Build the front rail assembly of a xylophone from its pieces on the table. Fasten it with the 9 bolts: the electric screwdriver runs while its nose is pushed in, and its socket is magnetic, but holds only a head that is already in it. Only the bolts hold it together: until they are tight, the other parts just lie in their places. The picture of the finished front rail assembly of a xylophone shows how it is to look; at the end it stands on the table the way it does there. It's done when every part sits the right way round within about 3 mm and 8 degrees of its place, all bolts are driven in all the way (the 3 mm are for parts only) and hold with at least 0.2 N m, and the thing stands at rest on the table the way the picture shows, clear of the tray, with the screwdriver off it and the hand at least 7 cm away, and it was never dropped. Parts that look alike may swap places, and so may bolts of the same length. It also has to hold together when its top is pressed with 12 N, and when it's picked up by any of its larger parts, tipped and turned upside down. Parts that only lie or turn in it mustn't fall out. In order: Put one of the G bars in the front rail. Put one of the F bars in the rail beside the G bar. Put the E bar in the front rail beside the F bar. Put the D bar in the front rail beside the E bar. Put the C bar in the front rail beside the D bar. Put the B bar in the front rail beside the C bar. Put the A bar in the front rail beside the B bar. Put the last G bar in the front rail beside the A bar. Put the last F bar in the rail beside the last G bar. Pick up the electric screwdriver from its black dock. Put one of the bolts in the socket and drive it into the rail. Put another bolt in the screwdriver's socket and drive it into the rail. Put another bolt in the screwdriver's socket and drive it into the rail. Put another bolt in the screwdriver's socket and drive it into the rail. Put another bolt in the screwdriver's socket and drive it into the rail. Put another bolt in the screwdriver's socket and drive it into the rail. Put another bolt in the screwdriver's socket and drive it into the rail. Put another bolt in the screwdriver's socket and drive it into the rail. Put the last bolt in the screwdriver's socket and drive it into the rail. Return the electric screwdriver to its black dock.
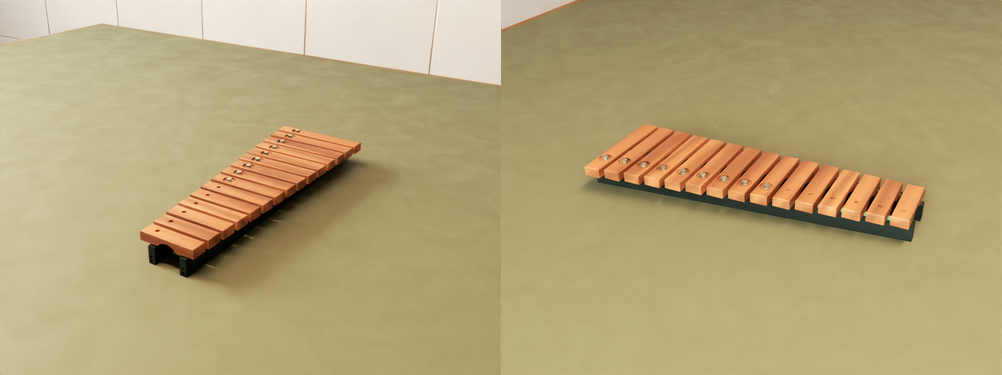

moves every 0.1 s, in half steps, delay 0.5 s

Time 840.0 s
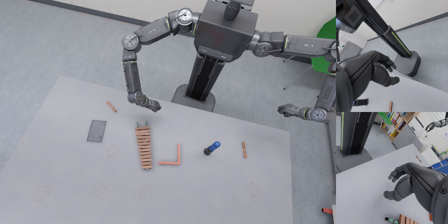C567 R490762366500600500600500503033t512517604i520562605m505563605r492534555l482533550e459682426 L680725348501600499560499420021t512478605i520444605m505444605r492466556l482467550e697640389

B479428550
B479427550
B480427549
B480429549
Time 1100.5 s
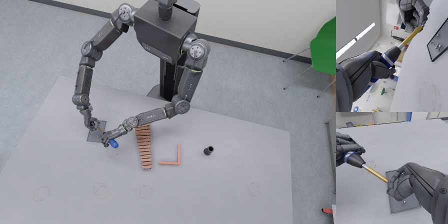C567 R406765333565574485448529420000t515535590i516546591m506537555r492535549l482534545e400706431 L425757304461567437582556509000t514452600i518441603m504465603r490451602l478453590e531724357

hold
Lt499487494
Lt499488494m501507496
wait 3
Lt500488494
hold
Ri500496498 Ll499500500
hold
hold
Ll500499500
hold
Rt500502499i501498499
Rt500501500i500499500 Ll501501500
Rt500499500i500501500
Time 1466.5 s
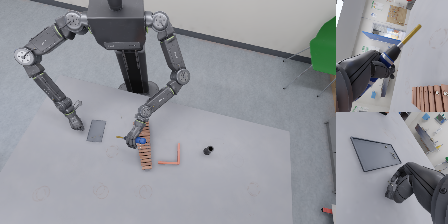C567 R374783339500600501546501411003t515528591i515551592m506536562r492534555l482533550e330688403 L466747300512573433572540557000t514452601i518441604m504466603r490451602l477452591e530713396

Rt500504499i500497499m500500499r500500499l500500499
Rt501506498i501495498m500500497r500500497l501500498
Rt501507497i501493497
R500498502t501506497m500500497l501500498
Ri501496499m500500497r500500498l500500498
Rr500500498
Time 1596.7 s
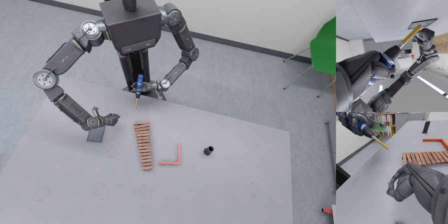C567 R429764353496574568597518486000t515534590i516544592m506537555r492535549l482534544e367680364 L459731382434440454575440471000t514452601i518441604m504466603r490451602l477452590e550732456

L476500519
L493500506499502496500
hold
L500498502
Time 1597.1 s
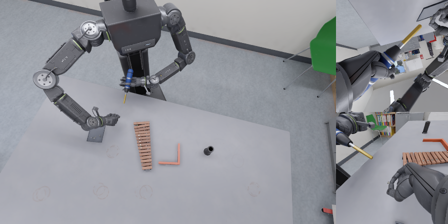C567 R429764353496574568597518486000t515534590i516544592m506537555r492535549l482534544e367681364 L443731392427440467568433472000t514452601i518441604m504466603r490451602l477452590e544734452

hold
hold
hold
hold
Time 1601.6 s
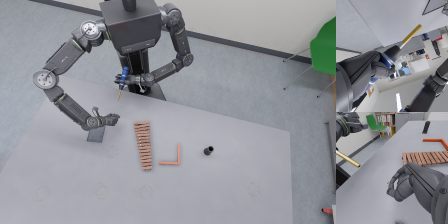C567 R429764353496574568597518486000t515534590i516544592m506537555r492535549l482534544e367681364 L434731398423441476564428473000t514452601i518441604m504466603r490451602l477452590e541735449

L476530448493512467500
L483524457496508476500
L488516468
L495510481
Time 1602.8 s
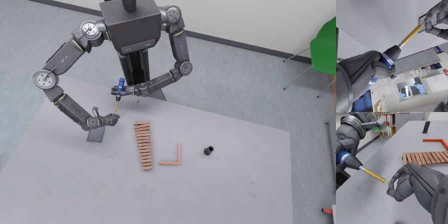C567 R429764353496574568597518486000t515534590i516544592m506537555r492535549l482534544e367681364 L427742383407464488538412472000t514452601i518441604m504466603r490451602l477452590e537728424

hold
hold
hold
hold
Ll501501500
hold
hold
hold
hold
Lm500504498
hold
hold
hold
hold
Lt499488494
hold
Ll500501500
hold
hold
hold
Ll501500500
hold
hold
Ll500501500
hold
hold
hold
hold
Ll501500500
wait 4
Ll500501499
L500496498
L499496496
L499496494
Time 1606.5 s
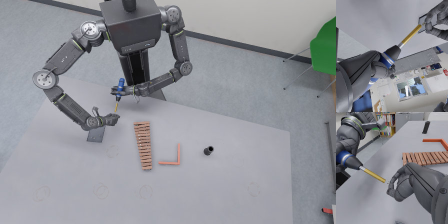C567 R429764353496574568597518486000t515534590i516544592m506537555r492535549l482534544e367680364 L427742383407464488538412472000t514452601i518441604m504466603r490451602l478452591e537728424

L499498494
hold
hold
hold
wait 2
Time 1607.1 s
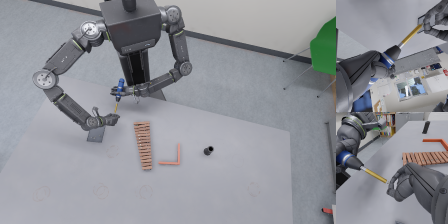C567 R429764353496574568597518486000t515534590i516544592m506537555r492535549l482534544e367680364 L426742382407464488538412472000t514452601i518441604m504466603r490451602l477452590e537728424

hold
hold
hold
hold
Ri501496498
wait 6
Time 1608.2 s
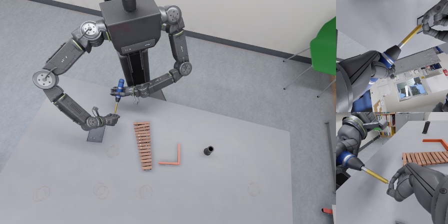C567 R429764353496574568597518486000t515534590i516544592m506537555r492535549l482534544e367680364 L426742381407464488538412472000t514452601i518441604m504466603r490451602l477452590e537728424

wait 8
Rt501503499
hold
hold
hold
hold
L501498504
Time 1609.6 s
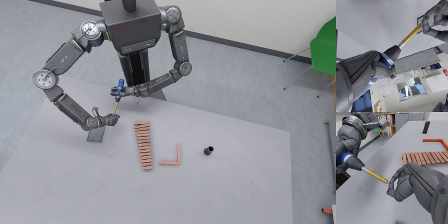C567 R429764353496574568597518486000t515534590i516544592m506537555r492535549l482534544e367680364 L426742381407464488538412472000t514452601i518441604m504466603r490451602l477452590e537728424

hold
L500500502
hold
L500498500
L500498500
L500498498
L501498498500498502500
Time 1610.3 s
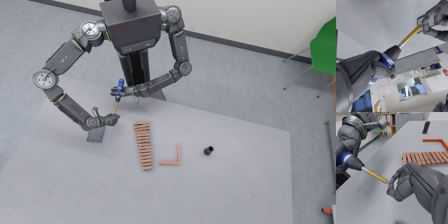C567 R429764353496574568597518486000t515534590i516544592m506537555r492535549l482534544e367680364 L426742381407464488538412472000t514452601i518441604m504466603r490451602l477452590e537728424

L501496498502494510500
L504496499504490517500
L504496499502492516500
L502498501500496506500
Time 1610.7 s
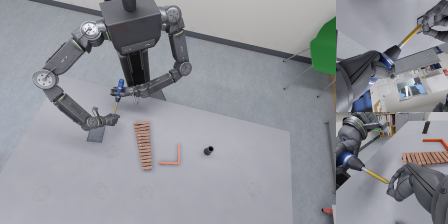C567 R429764353496574568597518486000t515534590i516544592m506537555r492535549l482534544e367680364 L426742381407464488538412472000t514452601i518441604m504466603r490451602l477452590e536728424

L499500502498504492500m500505497
L497504503495510479500
L497504503493514473500
L497504505493514471500
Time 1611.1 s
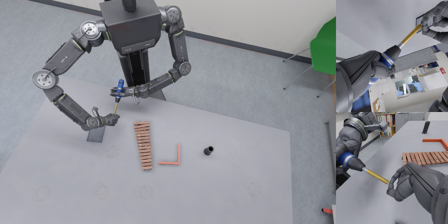C567 R429764353496574568597518486000t515534590i516544592m506537555r492535549l482534544e367680364 L426741380410460485543414472000t514452601i518441604m504466603r490451602l477452590e535729426

L499502504495510479500m500504498
L501500504498504490500
L502496501501498506500
L504494499504492517500
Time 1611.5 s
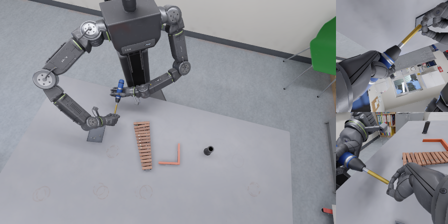C567 R429764353496574568597518486000t515534591i516544592m506537555r492535549l482534544e367680364 L426742380410459485544414472000t514452601i518441604m504466603r490451602l477452590e535729426

L504494501504492515500
L503496505
L502494510
L503492512
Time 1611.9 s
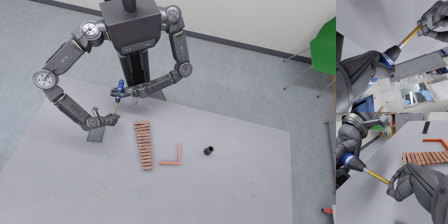C567 R429764353496574568597518486000t515534591i516544592m506537555r492535549l482534544e367680364 L426743381404472493529408473000t514452601i518441604m504466602r490451602l477452590e537725419

hold
L502494508
hold
hold
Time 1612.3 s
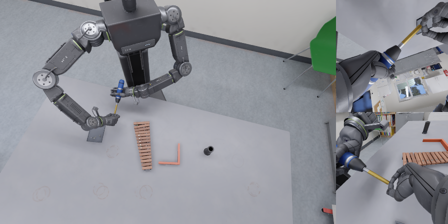C567 R429764353496574568597518486000t515534591i516544592m506537555r492535549l482534544e367680364 L426742380407464488537411472000t514452601i518441604m504466603r490451602l477452590e536728423

hold
hold
hold
hold
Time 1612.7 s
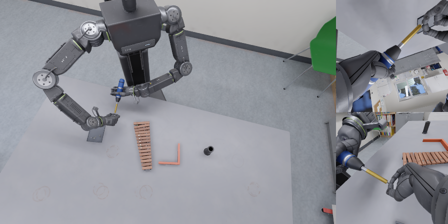C567 R429764353496574568597518486000t516533591i516544592m506537555r492535549l482534544e367680364 L426742382407464488538412472000t514452601i518441604m504466603r490451602l477452590e537728424

hold
hold
hold
hold
hold
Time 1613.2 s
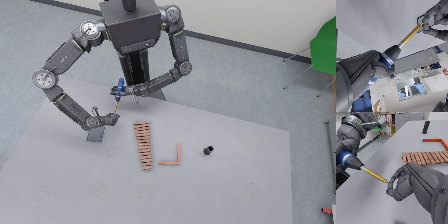C567 R429764353496574568597518486000t516533591i516544592m506537555r492535549l482534544e367680364 L426741382407464488538412472000t514452601i518441604m504466603r490451602l477452590e537728424

hold
hold
hold
hold
Rt499504498
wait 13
Rt500504498i500497498
hold
hold
hold
hold
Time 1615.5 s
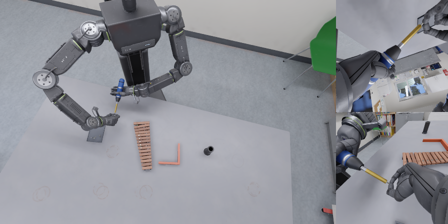C567 R429764353496574568597518486000t515534591i516544592m506537555r492535549l482534544e367680364 L426741382407464488538412472000t514452601i518441604m504466603r490451602l477452590e537728424

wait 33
Lm500505497
hold
hold
hold
hold
Lm500504498
hold
hold
Ll501500500
hold
hold
hold
hold
R500502502t500503499i500498499
Rt500501500i500499500
Rt500499500i500501500
Rt500498500i500502500
Rt500497500i500503500
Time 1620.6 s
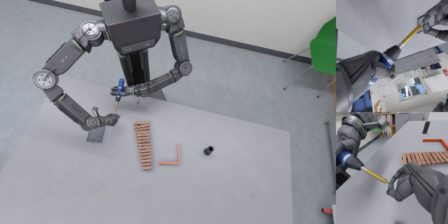C567 R429764353496574568597518486000t515534591i516544592m506537555r492535549l482534544e367680364 L426741382407464488538412472000t514452601i518441604m504467602r490451602l478452590e537728424

Rt500497500 Ll499500500
Ri500502500
Rm500500503r500500502l500499502
Rt500498500i499503500m500500505l501498503
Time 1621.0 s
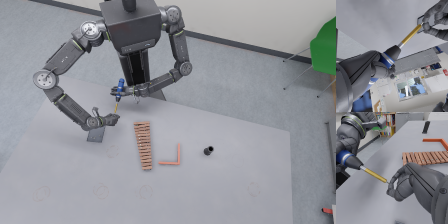C567 R429764353496574568597518486000t515533591i516545592m506537555r492535549l482534544e367681364 L426741382407464488538412472000t514452601i518441604m504467602r490451602l478452590e537728424

Rm499500505r500498503l500499505 Ll501501500
Rm499500504r500498503
Rr500499503
Rm500500502 L501496504
R502496500 L503492512
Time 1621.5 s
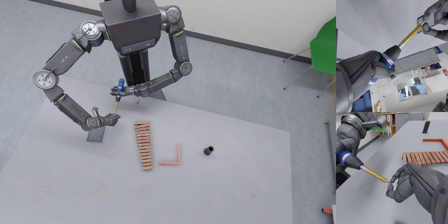C567 R429764353496574568597518486000t515530591i516548592m506537556r492535549l482534545e367681364 L426741382407464488538412473000t514452601i518441604m504467602r490451602l477452590e537728424

R502494493r500500501 L506482517502500500500
R503490479i500500499r500500501 L514466515506496500500
R507490463494502500500 L521446501513494501500
R524496440483508498500e522496482 L527420475521488503500
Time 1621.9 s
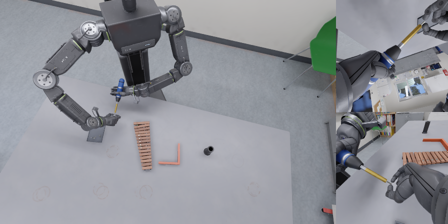C567 R429764353496574568597518486002t515529591i515551592m505536561r492533554l482533549e367681364 L426741382407464488538412473000t514452601i518441604m504467602r490451602l477452590e537728424

R540502422470512497500 L531404451528486503500
R553508410462516497500 L536392437534484504500
R560512404456518499500 L540392432536482503500
R563514401454520499500 L544396429538480505500
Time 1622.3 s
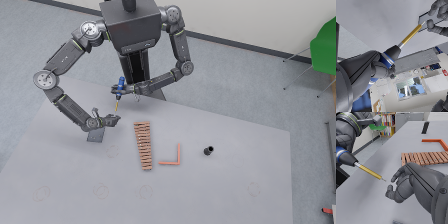C567 R429763351496574567597518486002t515528591i515551592m505536562r492533555l482533550e367681363 L428738384408464486538412471000t514452601i518441604m504467602r490451602l477452590e539727424

R565516401454520497500t500499499e543510475 L547406426538478505500
R565516401454520497500 L545420425540478504500
R563516401454520497500 L544440423540478504500
R561514400454520497500 L544460423540478504500
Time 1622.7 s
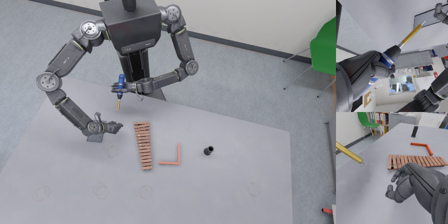C567 R436764337502584555596514476002t515528591i515551591m505536562r492533555l482533550e371681360 L433722375410466472543419460000t514452601i518441604m504467602r490451602l477452590e545720419

R561514400454520497500 L544480423541478506500
R561514400454520497500 L544502421541478506500
R556522411458518498500 L546524420540478504500
R541536436468514498500 L544542421540478504500
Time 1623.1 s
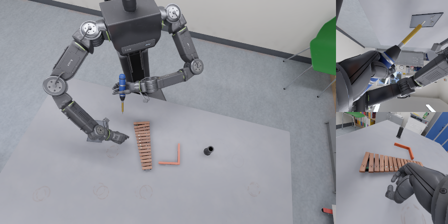C567 R447768319508595531593505463003t515528590i515551591m505536562r492533555l482533550e378683356 L441707361415473454550431448000t514452601i518441604m504467602r490451602l477452590e550711412

R528546464479508499500e552550503 L544558423540478504500
R520544489 L540574422540478504500
R516530500 L538586422540478504500
R512516505 L536594425538480503500
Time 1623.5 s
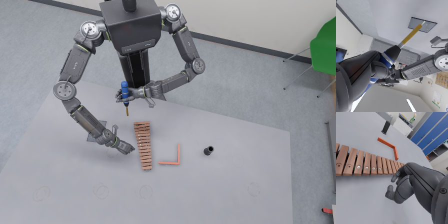C567 R457771300511599505588493453003t515527590i515551591m505536562r492533555l482533550e388687352 L449705346423484438559447440000t514452601i518441604m504467602r490451602l477452590e551707409

L535596433533482502500
L527588452525486500500
L518576473516490500500
L510554489
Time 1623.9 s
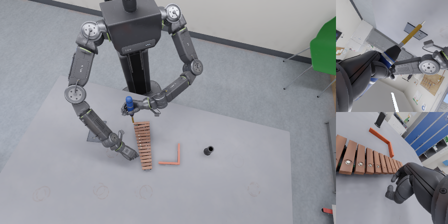C567 R462778293512599494586487450003t515527590i515551591m505536562r492533555l482533550e397694352 L456716331432497427568463437000t514452601i518441604m504467602r490451602l477452590e548708407

L506534499
L503516503
L501506504
hold
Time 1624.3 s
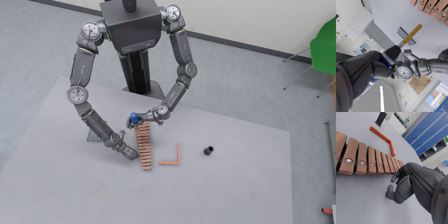C567 R463780293512599493586486450003t515527590i515551591m505536562r492533555l482533550e399696353 L462731320438509422574475438000t514452601i518441604m504467602r490451602l477452590e540711405

hold
L501496504502500500500
L501496504
hold
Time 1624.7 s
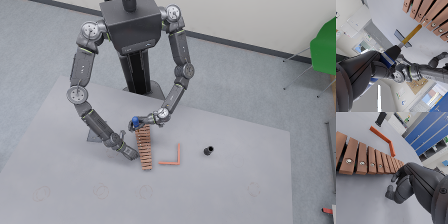C567 R463780293512599493586486450003t515527590i515551591m505536562r492533555l482533550e399696353 L463739319440511421576478439000t514452601i518441604m504467602r490451602l477452590e536713405

hold
hold
hold
hold
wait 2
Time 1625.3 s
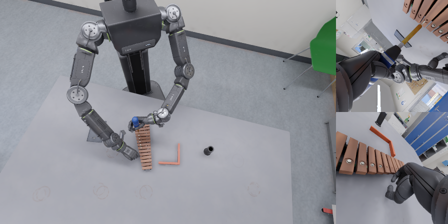C567 R463780293512599493586486450003t515527590i515551591m505536562r492533555l482533550e399696353 L463739319440512421576478439000t514452601i518441604m504467602r490451602l477452590e536713405

hold
hold
hold
hold
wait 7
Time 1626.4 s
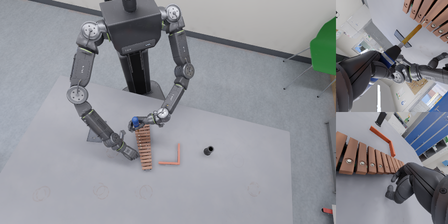C567 R463780293512599493586486450003t515527590i515551591m505536562r492533555l482533550e399696353 L463739319440512421576478439000t514452601i518441604m504467602r490451602l477452590e536713405

hold
hold
hold
hold
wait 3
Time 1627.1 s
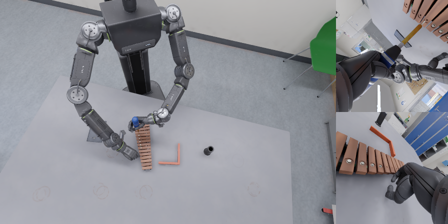C567 R463780293512599493586486450003t515527590i515551591m505536562r492533555l482533550e399696353 L463739319440512421576478439000t514452601i518441604m504467602r490451602l477452590e536713405

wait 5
L500498502
L500502502
L500504500
L498504500
L499504502
L499504502
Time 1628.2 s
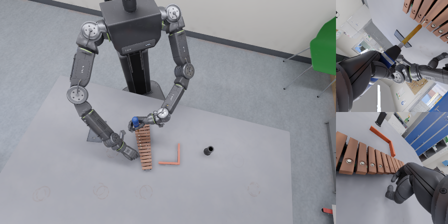C567 R463780293512599493586486450003t515527590i515551591m505536562r492533555l482533550e399696353 L463739319440512421576478439000t514452601i518441604m504467602r490451602l477452590e536713405

L501504504m500504498
L501504504
hold
hold
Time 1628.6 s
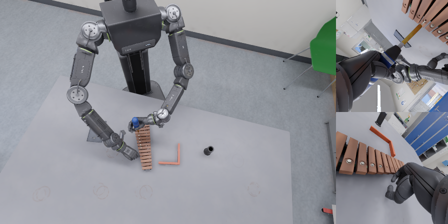C567 R463780293512599493586486450003t515527590i515551591m505536562r492533555l482533550e399696353 L463740318440512421576478439000t514452601i518441604m504467602r490451602l477452590e535713405

R500498502
hold
hold
hold
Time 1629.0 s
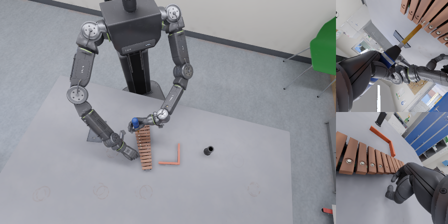C567 R463780293512599493586486450003t515527590i515551591m505536562r492533555l482533550e399696353 L462741318440512421576478439000t514452601i518441604m504466603r490451602l477452590e534713405

hold
hold
hold
hold
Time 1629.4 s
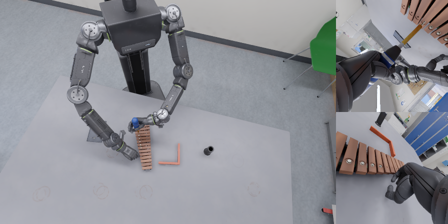C567 R463780293512599493586486450003t515527590i515551591m505536562r492533555l482533550e399696353 L462741318440513421576478439000t514452601i518441604m504466603r490451602l477452590e534713405

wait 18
L501496504
L501492504
hold
hold
L499494502500500502500
L499496502
L499500504
L501502504
L501502504
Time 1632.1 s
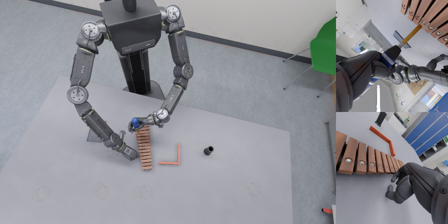C567 R463780293512599493586486450003t515527590i515551591m505536562r492533555l482533550e399696353 L462741318440512421576478439000t514452601i518441604m504466603r490451602l477452590e535713405

L501500504
hold
hold
hold
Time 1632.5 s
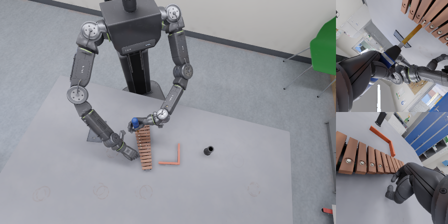C567 R463780293512599493586486450003t515527590i515551591m505536562r492533555l482533550e399696353 L462741318440512421576479439000t514452601i518441604m504466603r490451602l477452590e534713405

hold
hold
hold
hold
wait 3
